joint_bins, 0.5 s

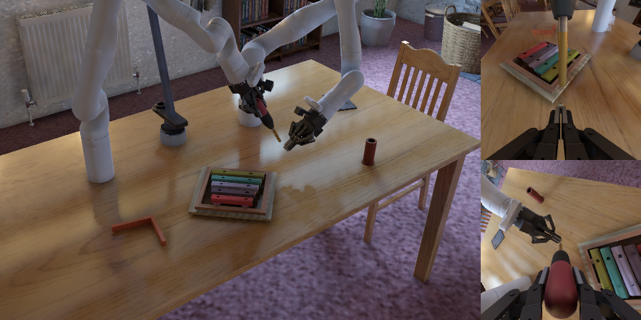R joints 42 18 -2 98 -27 42 -1, 384 105 276, 7 49 -87, 45 -79 -41, 35. L joints -44 51 -34 114 -28 48 138, 405 236 99, -11 -78 -62, -99 15 0, 2. Camera 1621 -916 1126, -66 51 -55, 60 80 2

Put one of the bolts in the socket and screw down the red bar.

128 129 128 128 128 127 128 0 129 128 127 129 127 127 128 0
